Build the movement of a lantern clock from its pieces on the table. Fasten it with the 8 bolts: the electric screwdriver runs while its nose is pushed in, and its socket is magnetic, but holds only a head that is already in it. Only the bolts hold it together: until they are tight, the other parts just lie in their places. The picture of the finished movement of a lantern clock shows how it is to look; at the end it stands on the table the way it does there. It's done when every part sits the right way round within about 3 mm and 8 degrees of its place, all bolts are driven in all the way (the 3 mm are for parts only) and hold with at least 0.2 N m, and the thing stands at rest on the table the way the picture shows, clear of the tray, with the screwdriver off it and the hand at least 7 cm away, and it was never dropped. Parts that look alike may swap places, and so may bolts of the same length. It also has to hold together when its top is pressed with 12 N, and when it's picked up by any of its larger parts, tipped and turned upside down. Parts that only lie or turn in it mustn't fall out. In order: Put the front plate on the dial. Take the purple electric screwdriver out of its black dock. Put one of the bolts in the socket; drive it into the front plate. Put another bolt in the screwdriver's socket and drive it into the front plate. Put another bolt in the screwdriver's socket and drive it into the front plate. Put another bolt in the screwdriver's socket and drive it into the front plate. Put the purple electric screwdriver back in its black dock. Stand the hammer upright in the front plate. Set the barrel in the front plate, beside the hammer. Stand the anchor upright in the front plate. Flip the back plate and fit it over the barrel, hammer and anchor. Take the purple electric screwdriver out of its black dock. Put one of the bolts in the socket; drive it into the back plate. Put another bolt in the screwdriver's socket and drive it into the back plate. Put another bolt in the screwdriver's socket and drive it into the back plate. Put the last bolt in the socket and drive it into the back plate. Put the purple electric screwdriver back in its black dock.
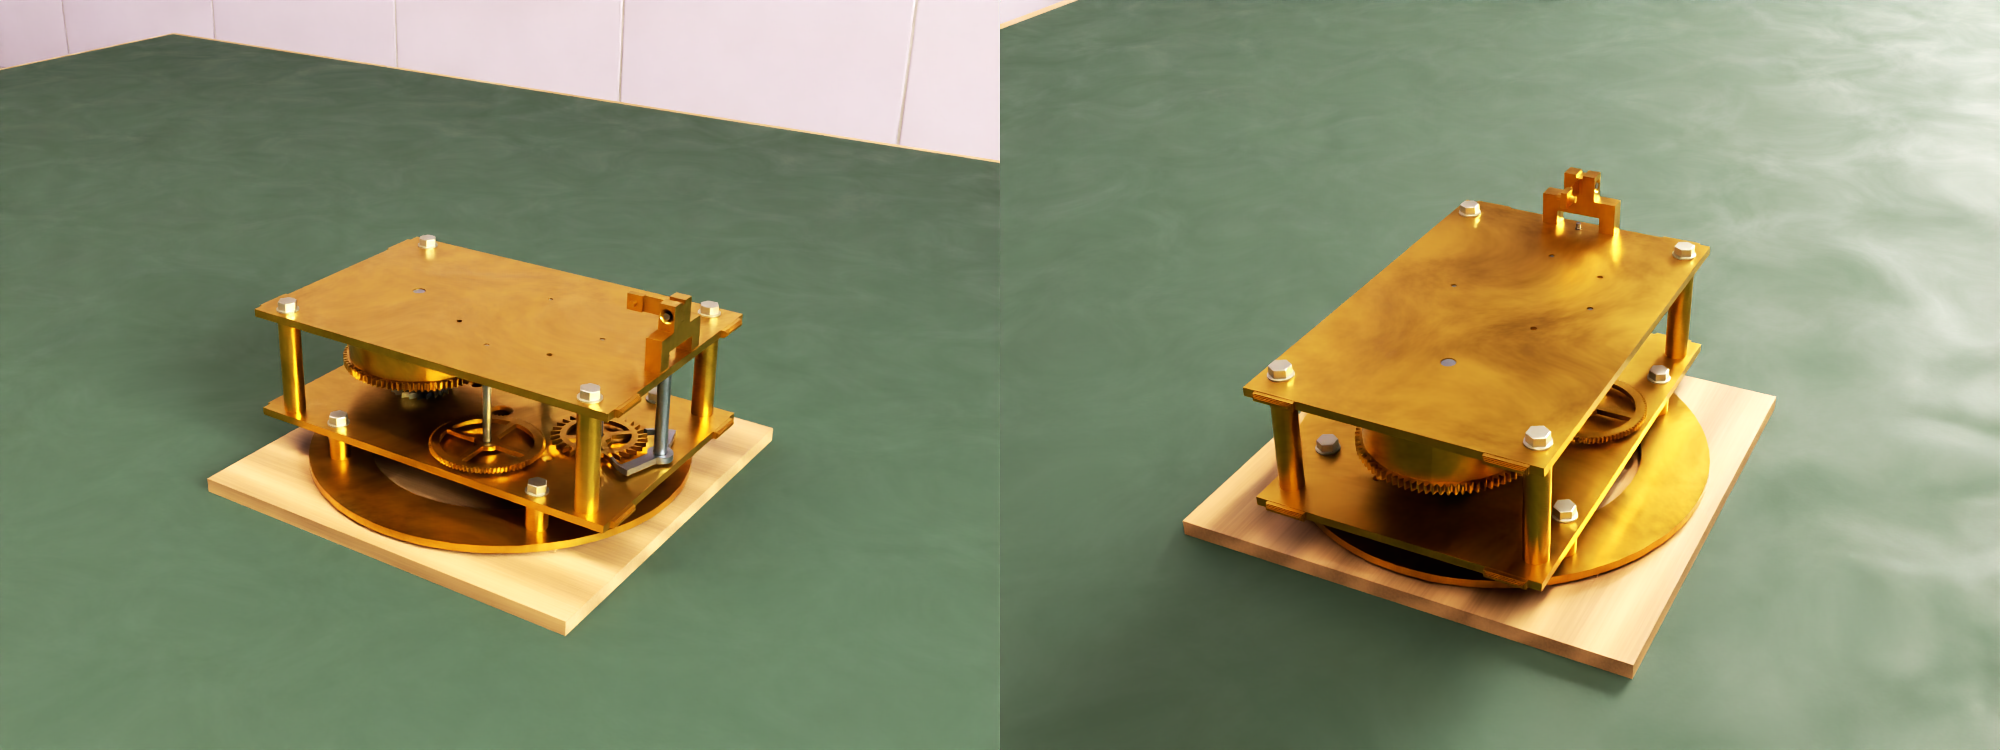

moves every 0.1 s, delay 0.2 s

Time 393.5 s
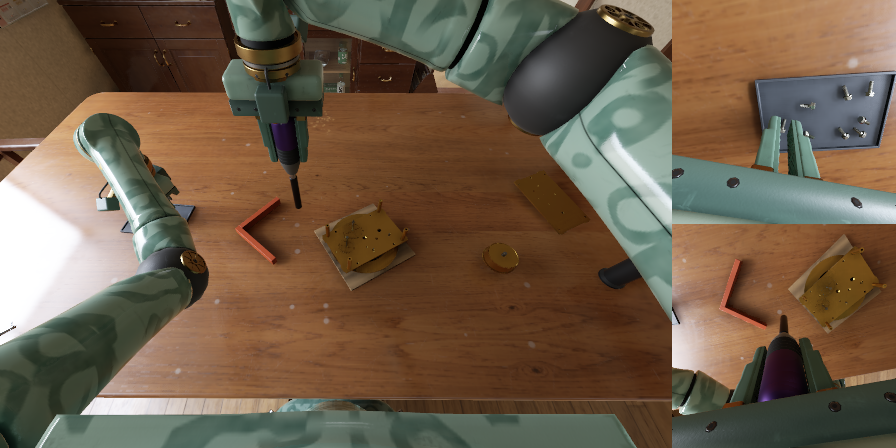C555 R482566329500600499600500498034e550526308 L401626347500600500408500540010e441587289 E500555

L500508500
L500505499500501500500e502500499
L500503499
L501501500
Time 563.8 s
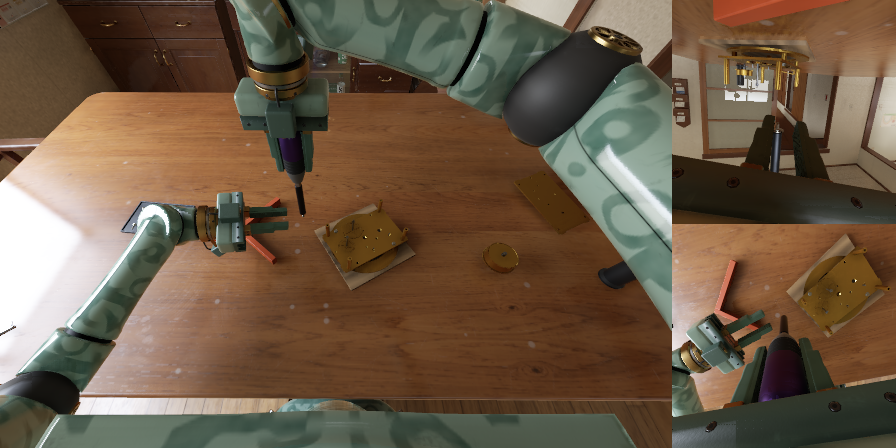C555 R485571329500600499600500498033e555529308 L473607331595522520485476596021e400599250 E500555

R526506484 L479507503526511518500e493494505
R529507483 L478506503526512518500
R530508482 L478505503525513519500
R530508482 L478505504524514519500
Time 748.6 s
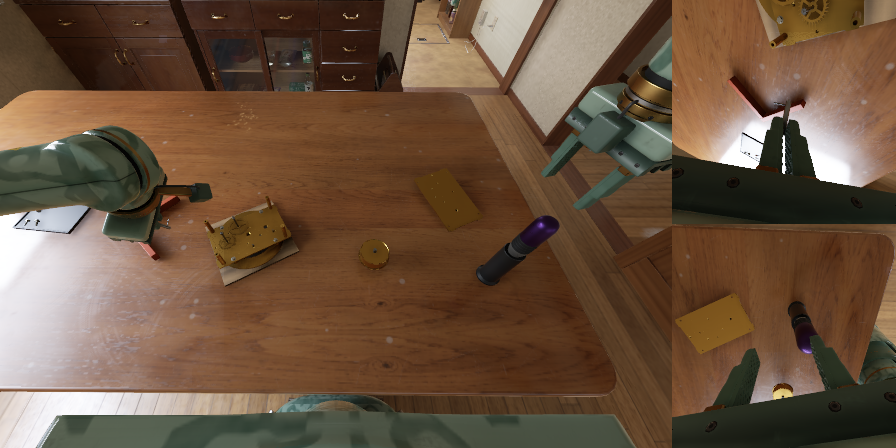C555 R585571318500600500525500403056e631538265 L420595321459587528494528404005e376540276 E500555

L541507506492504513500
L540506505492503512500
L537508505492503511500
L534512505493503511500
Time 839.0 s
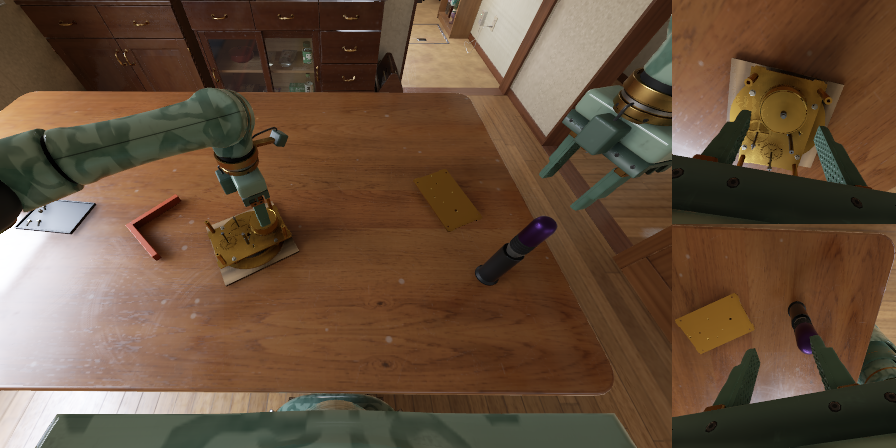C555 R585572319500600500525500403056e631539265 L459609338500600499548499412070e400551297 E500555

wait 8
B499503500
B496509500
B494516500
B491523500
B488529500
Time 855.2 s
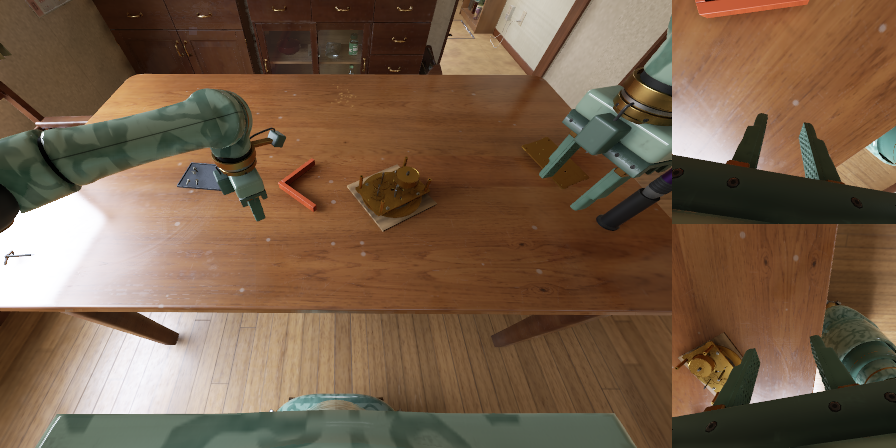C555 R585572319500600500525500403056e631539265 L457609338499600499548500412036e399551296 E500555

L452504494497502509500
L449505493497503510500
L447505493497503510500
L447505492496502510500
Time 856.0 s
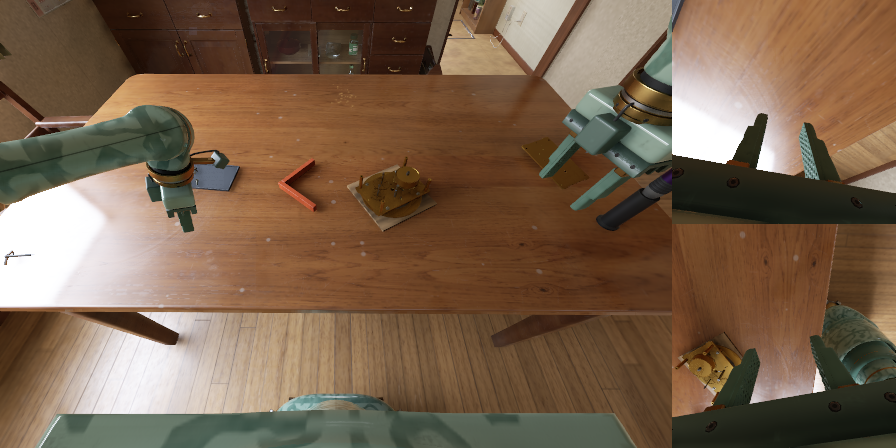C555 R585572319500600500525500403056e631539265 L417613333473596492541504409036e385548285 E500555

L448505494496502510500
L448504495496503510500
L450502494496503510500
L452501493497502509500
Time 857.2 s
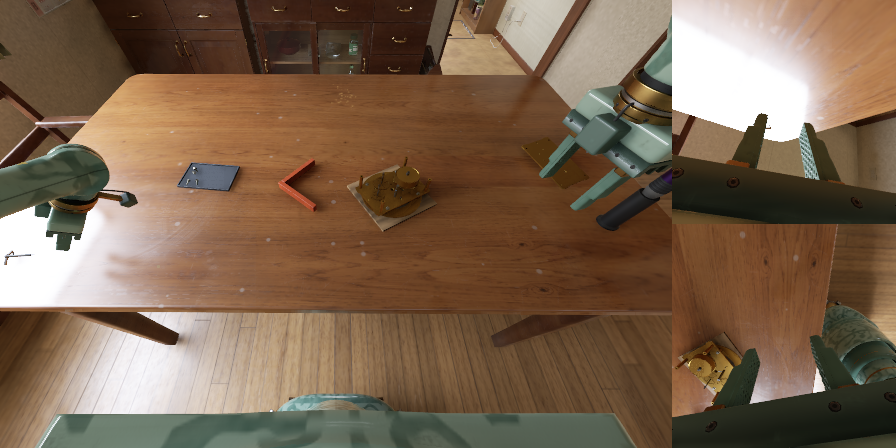C555 R585572319500600500525500403056e631539265 L349619325434573481530502405036e373550270 E500555

L455502495496502509500
L462502496497502507500
L474502497498502505500
L485500498499501504500
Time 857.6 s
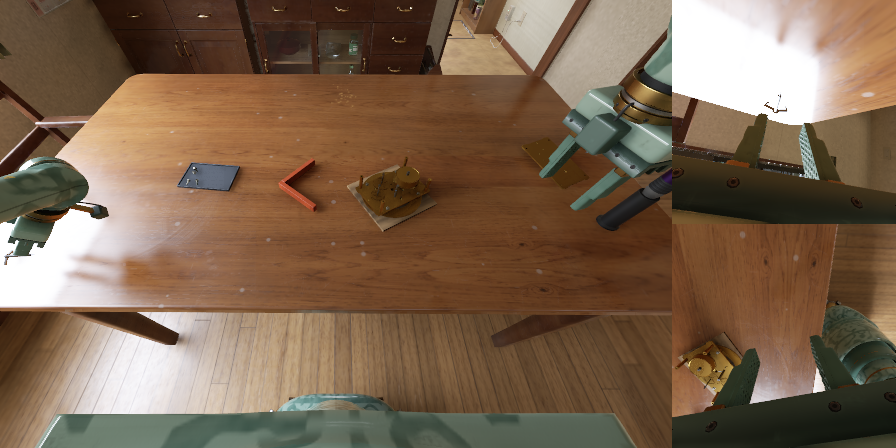C555 R585572319500600500525500403056e631539265 L331620323426564478528499404036e374552270 E500555

L494500500
hold
hold
hold
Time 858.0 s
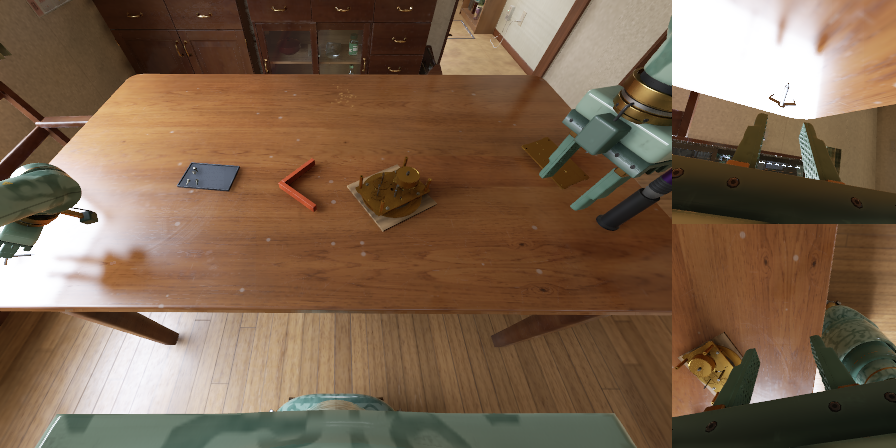C555 R585572319500600500525500403056e631539265 L325620323423560478527499404036e375554271 E500555

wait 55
L500500499500500500479
L499502499
L498504500
L497508500
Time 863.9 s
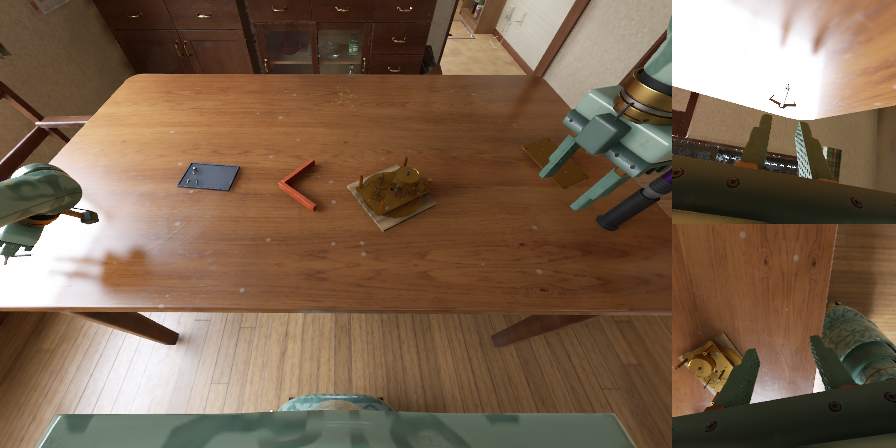C555 R585572319500600500525500403056e631539265 L325620323423560478527499404016e375554271 E500555

L497510499
L496512499500501500500
L496512500
L496511500
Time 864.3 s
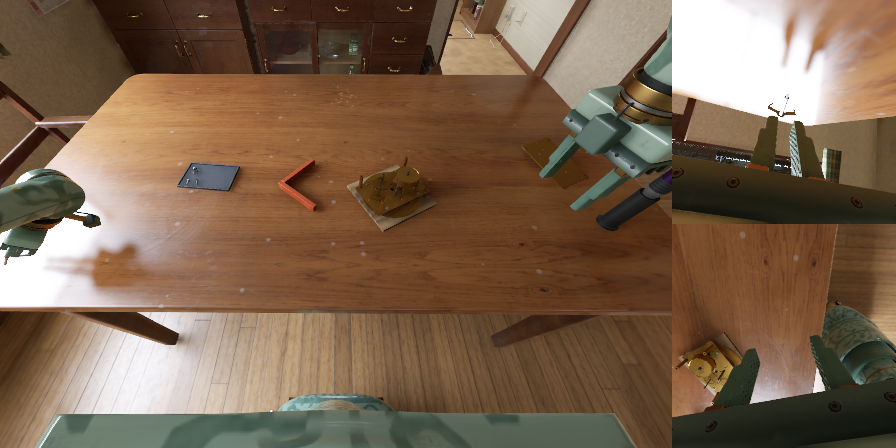C555 R585572319500600500525500403056e631539265 L324624323423560478527499404015e376556272 E500555

L497508500
L498505500
L499504500
L499503499
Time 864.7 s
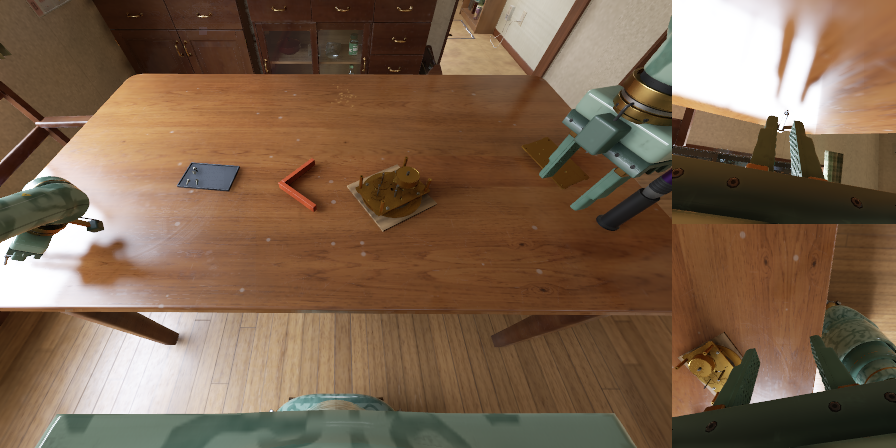C555 R585572319500600500525500403056e631539265 L322628323423560479526499403015e378558273 E500555

L499502499
L499501499
hold
L500501500501500500485
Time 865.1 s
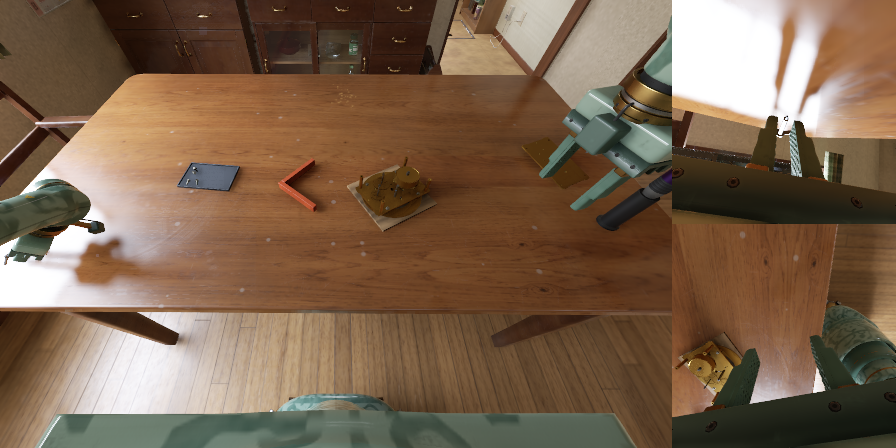C555 R585572319500600500525500403056e631539265 L322630323423560479526499403015e379559274 E500555

hold
hold
hold
hold
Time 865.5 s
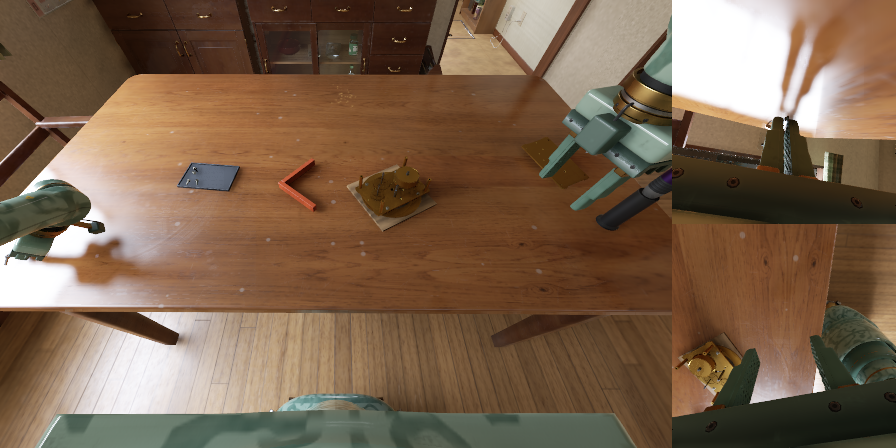C555 R585572319500600500525500403056e631539265 L322630323423560479526500403004e379560274 E500555

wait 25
R503501500 L499499500
R508502500 L499496500e498494500
R514504499 L499490500
R519507498 L501484499
R524510497 L505482500500500498500
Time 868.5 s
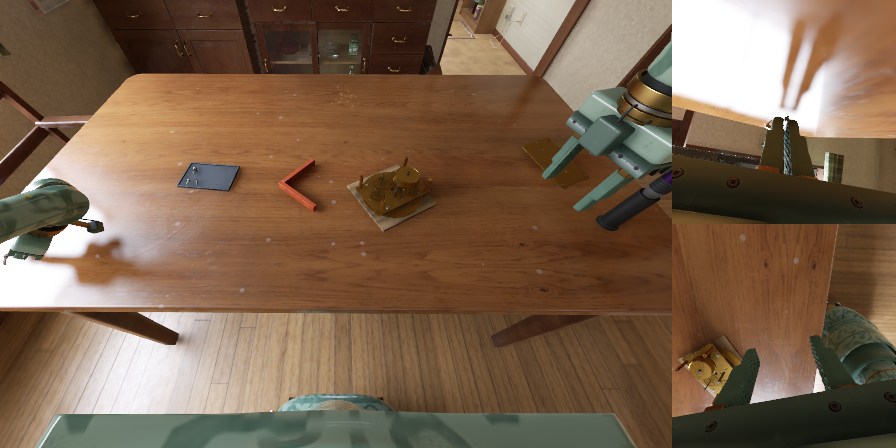C555 R588573319500600500525500403056e632539263 L322628323423560479526500403004e378557273 E500555

R528511497 L512483502501500497500
R526509497 L524487504503500494500
R522507497 L536490506506500491500
R514505498 L547494508507500489500
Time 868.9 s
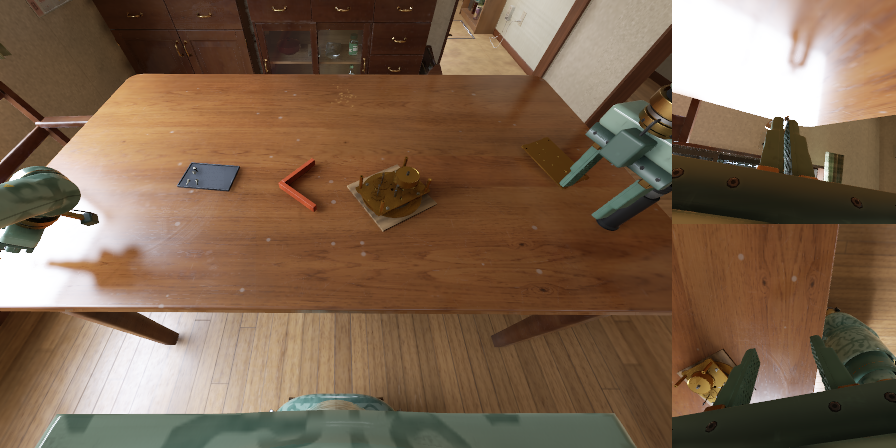C555 R598577318499600500525500403056e634539257 L325622323425563480525500403004e375554271 E500555

R509503499 L554496509507500488500
L557497510507499487500
R502500500 L556497511507499486500
L553497511507499486500e500494503
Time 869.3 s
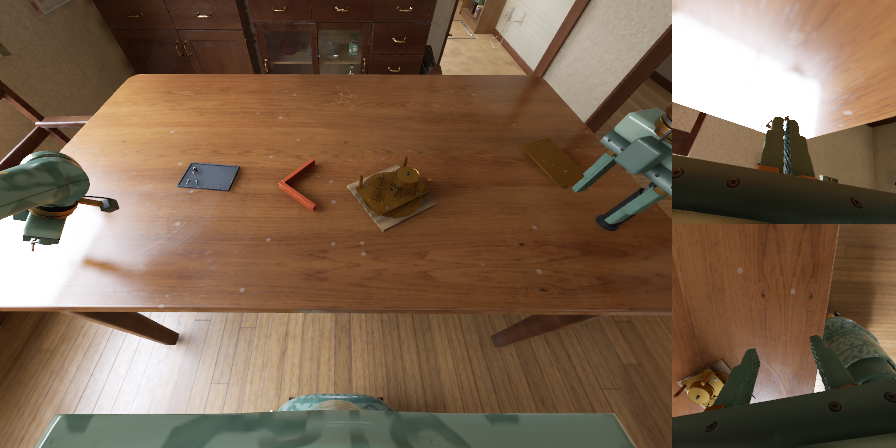C555 R603579317499600500525500403056e635538253 L345619327435575488525506403004e372550267 E500555

L551498510507499487500
L553498511507499487500
L556497511507500486500
L557495511507500485500
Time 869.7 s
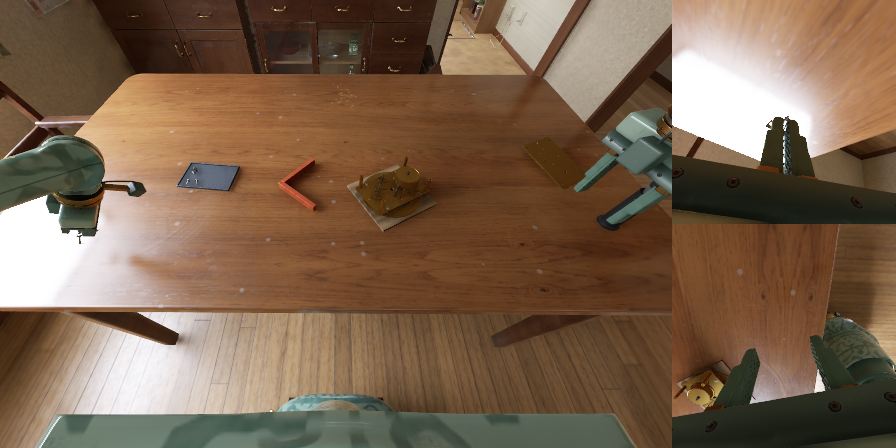C555 R603579317500600500525500403056e636538253 L368618331451587496528511405004e372548268 E500555

L556494511507499485500
L557494511507499486500
L559495511506499486500
L559494511506499485500e508500512
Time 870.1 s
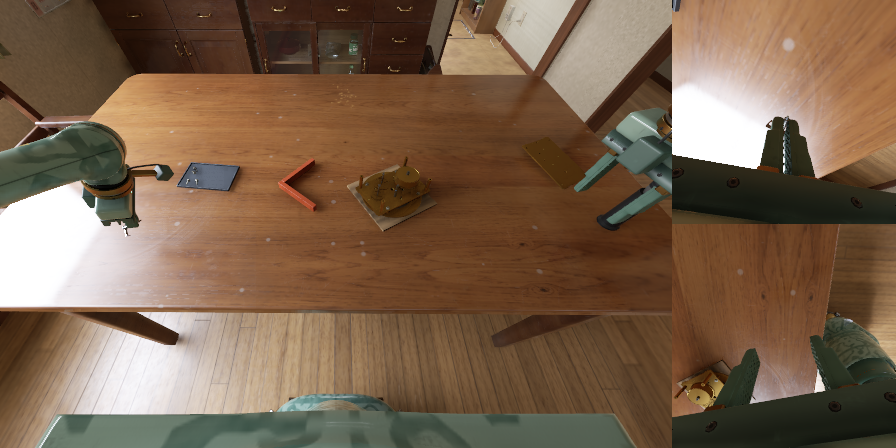C555 R603579317500600500525500403056e636538253 L391616336469595505531515406004e373548270 E500555

L557493510506499485500
L554493508506500486500
L553493508506500486500
L553493509506499486500
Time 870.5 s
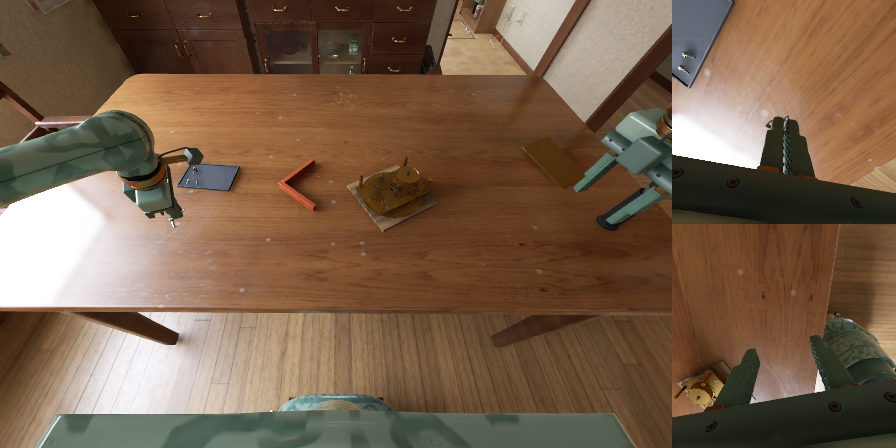C555 R603579318500600500525500403056e636538253 L418613340492599514536516408004e378549277 E500555

L555493510506499486500
L556493511506499485500
L556492511505500485500
L555492511505500485500
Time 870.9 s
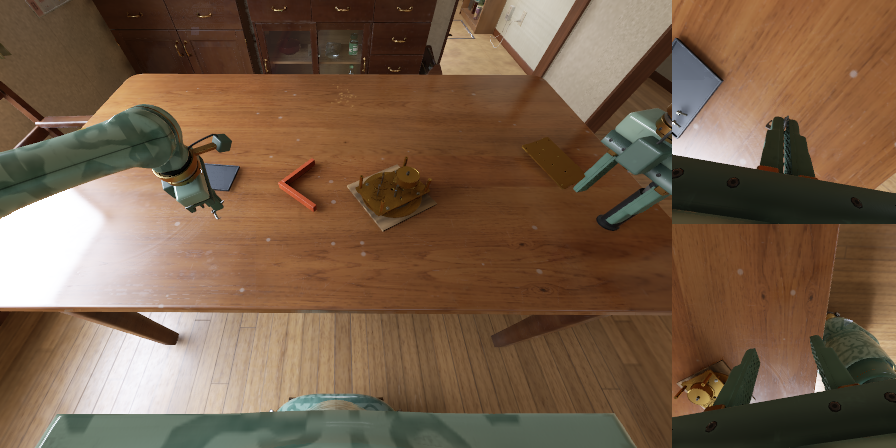C555 R603579317500600500525500403056e636538253 L438611344509597521540516410004e381551281 E500555

L556492510505499485500
L557492510506499485500
L557493510506499485500
L555493509505500485500
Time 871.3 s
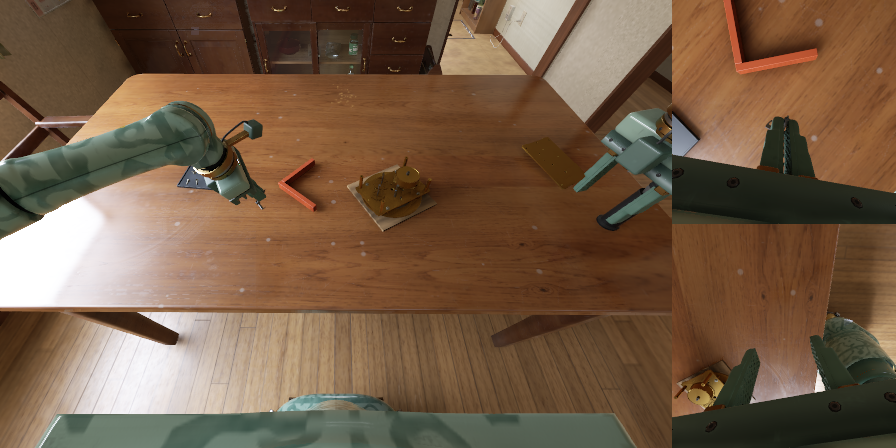C555 R603579317500600500525500403056e636538253 L462607348529592528544513411004e389556287 E500555

L552493508504500486500e522511511
L553494508505500486500
L555494509505499486500
L555495510504499485500
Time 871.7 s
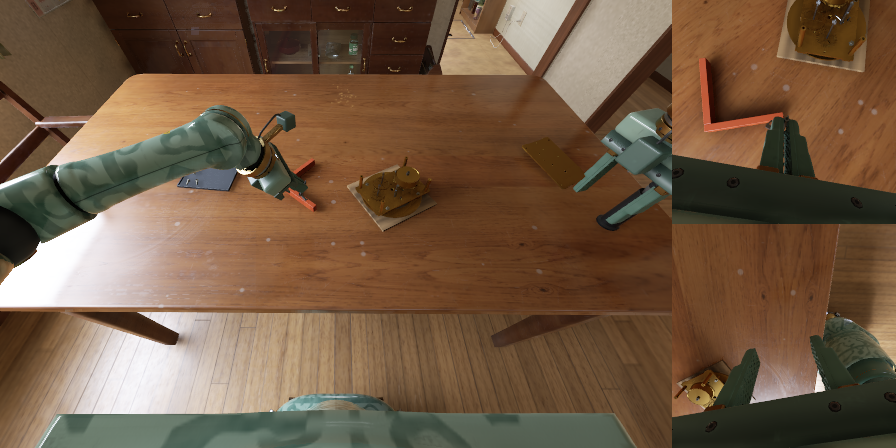C555 R603579318500600500525500403056e636538253 L488605352549581534547509412004e401562293 E500555

L554497510504500485500
L550501509505500486500
L545506508504500487500
L533512506503500490500
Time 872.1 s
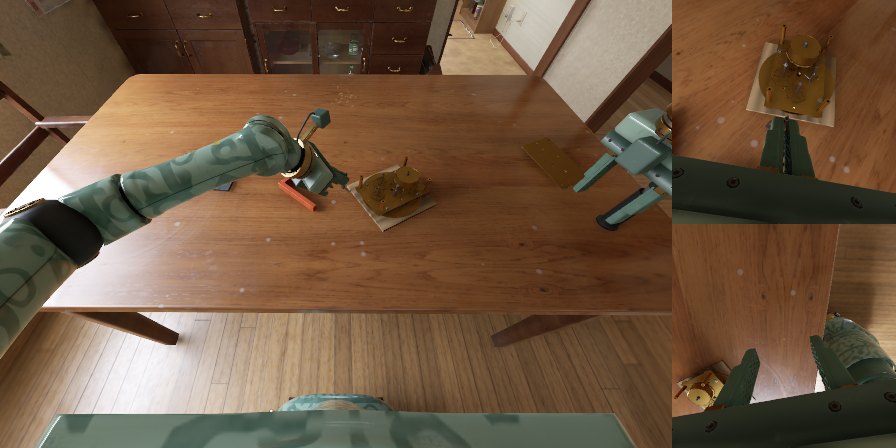C555 R603579318500600500525500403056e635538253 L508603356562569537548504412004e411568296 E500555

L520516504502500494500
L509520503
L502522501
L499518500
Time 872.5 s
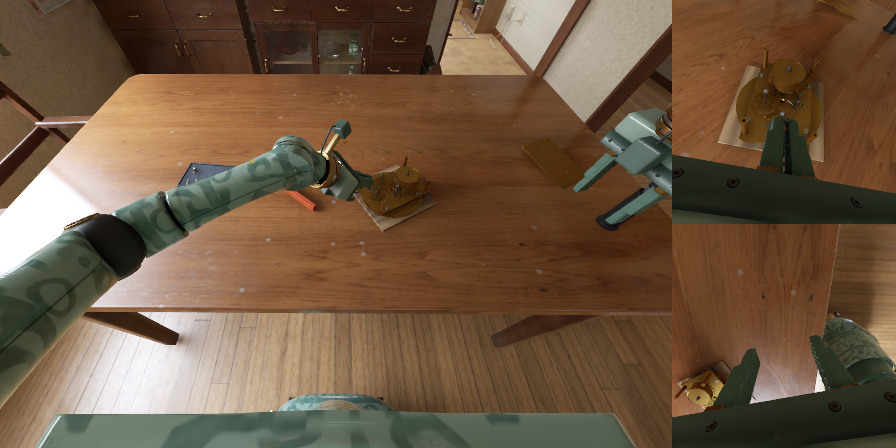C555 R603579318500600500525500403056e635538253 L520609358570559539548501412004e422575296 E500555

L499511500
L499505500
hold
L500500500
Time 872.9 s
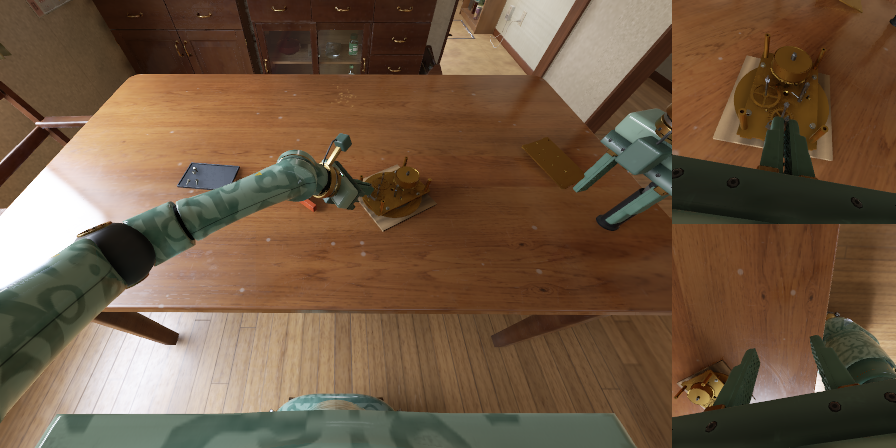C555 R603579318500600500525500403056e635538253 L521615358570559539548501412004e424578294 E500555

hold
hold
hold
hold
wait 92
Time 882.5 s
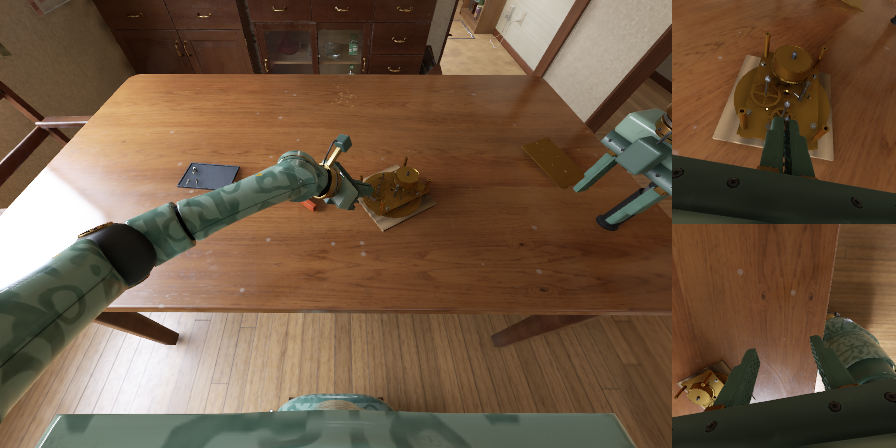C555 R603579318500600500525500403056e635538253 L521616359570559539548501412004e424579294 E500555

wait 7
L499500499
L499502500
L500503500
L501504500
L501504500
L500503499
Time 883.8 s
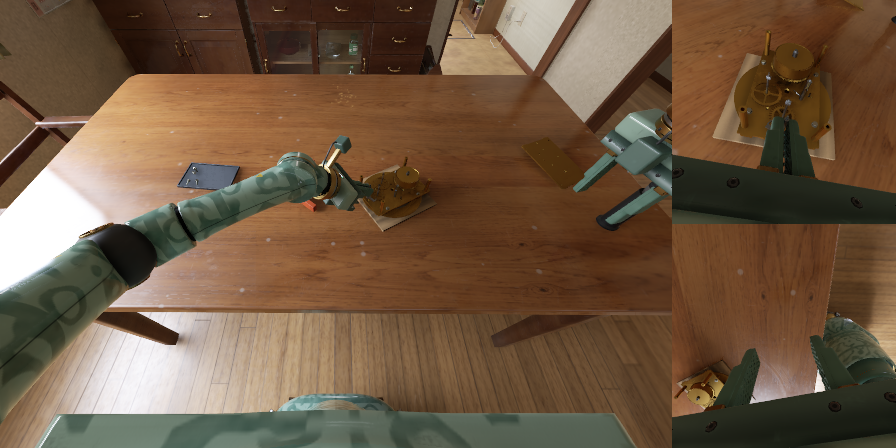C555 R603579318500600500525500403056e635538253 L521617359570559539548501412004e424579294 E500555

L500502499
L500502500
hold
L500501499
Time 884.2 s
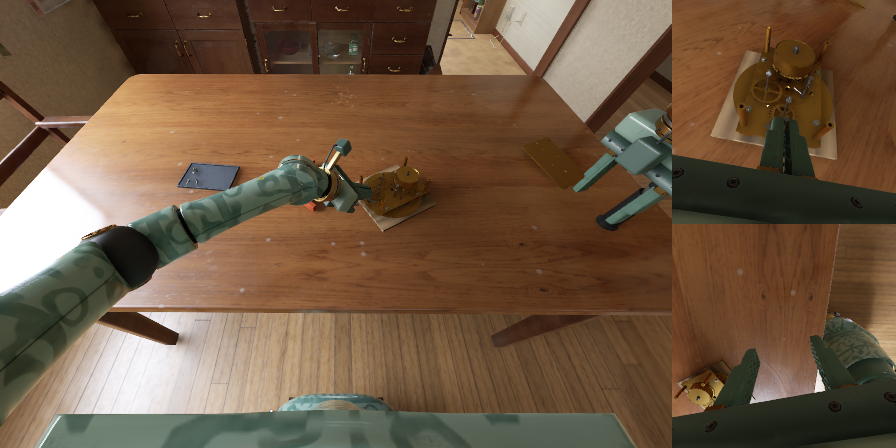C555 R603579318500600500525500403056e635538253 L521618359570559539548501412004e425579294 E500555

hold
hold
L500501499500500500500
hold
hold
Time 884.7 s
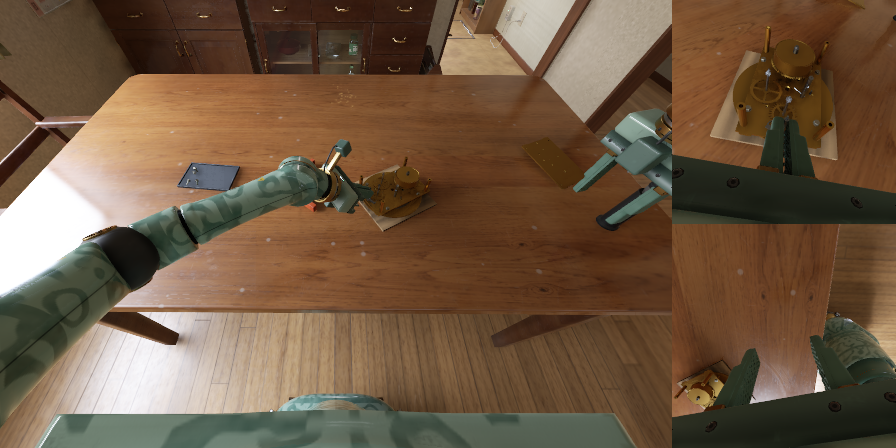C555 R603579318500600500525500403056e635538253 L521618359570559540548501412004e425580293 E500555

hold
hold
L500501500
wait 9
L500500500
L500499500
L499498499
L498497499
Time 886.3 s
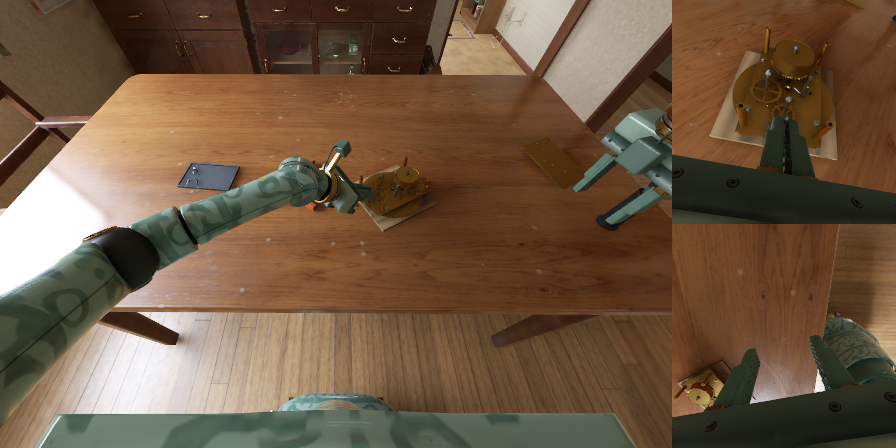C555 R603579318500600500525500403056e635538253 L521618359571559540548501412004e425580293 E500555

L498497498
hold
L499500499
hold
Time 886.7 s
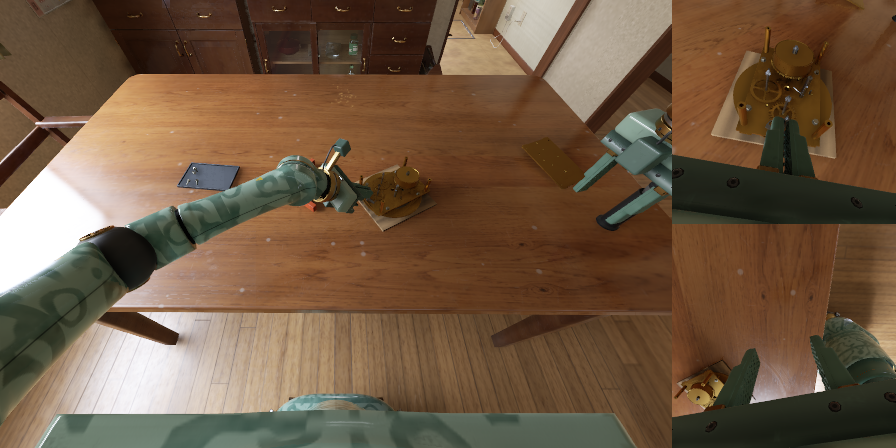C555 R603579318500600500525500403056e635538253 L520618358570559540548501412004e424580293 E500555

L499501499
hold
hold
hold
hold
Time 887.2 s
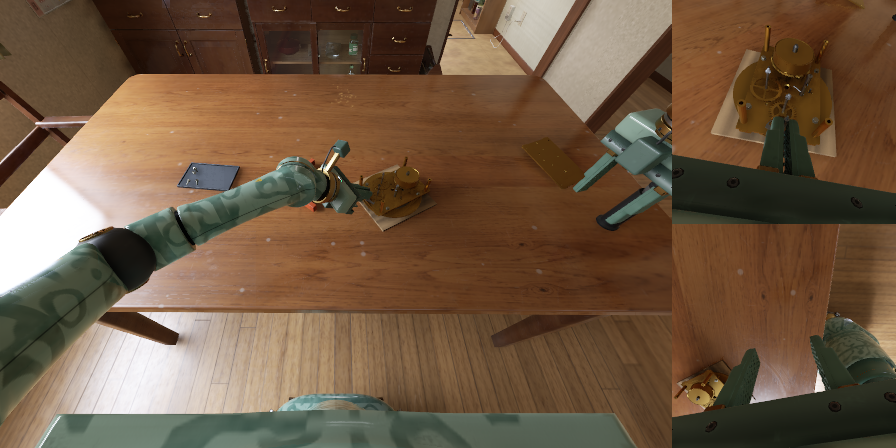C555 R603579318500600500525500403056e635538253 L520618358570559540548501412004e424580293 E500555

hold
hold
hold
hold
hold
hold
hold
hold
hold
hold
hold
hold
L500500500
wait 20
L500499500
L501498501
L502498501
L502499500
L502500500
L501501500
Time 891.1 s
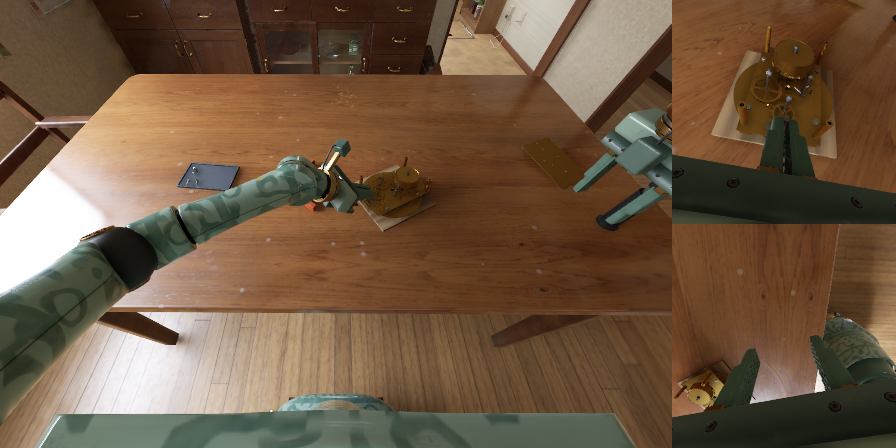C555 R603579318500600500525500403056e635538253 L520618358570559540548501412004e424580293 E500555

hold
hold
L500500500
hold
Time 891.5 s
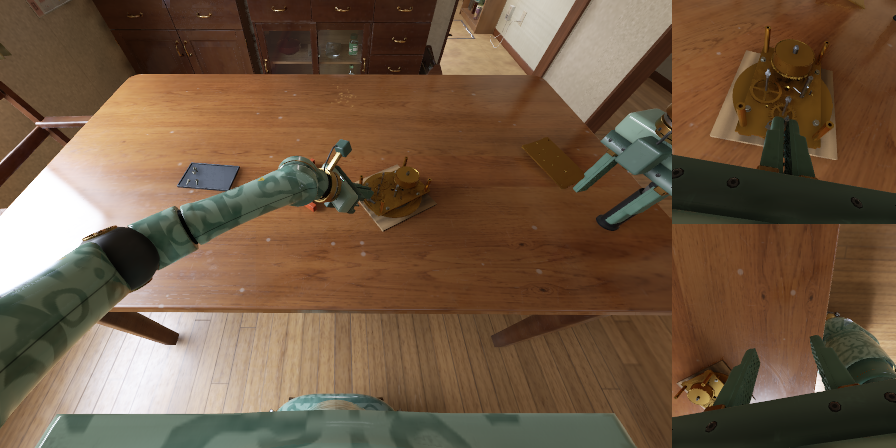C555 R603579318500600500525500403056e635538253 L521618359570559540548501412004e425580293 E500555

hold
hold
hold
hold
hold
hold
hold
hold
hold
hold
hold
hold
hold
hold
hold
L500501500
hold
hold
L500502500
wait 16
L500502499
hold
hold
hold
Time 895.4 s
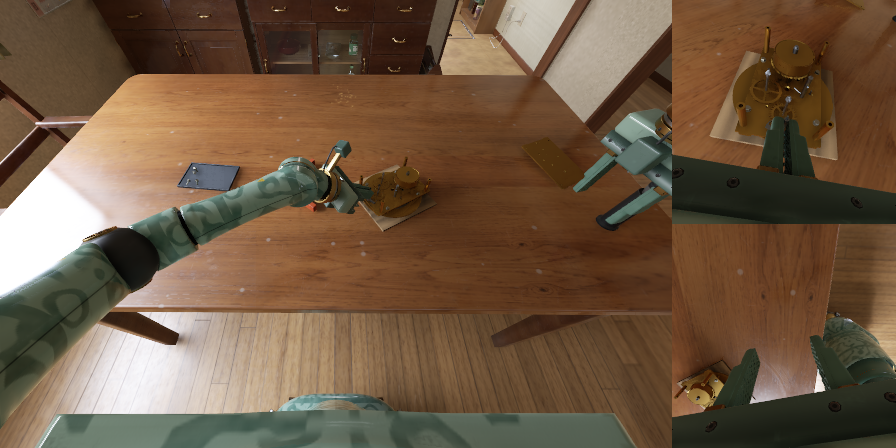C555 R603579318500600500525500403056e635538253 L521618359571558540548501412004e425580293 E500555

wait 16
L500503500
hold
L500503499
hold
hold
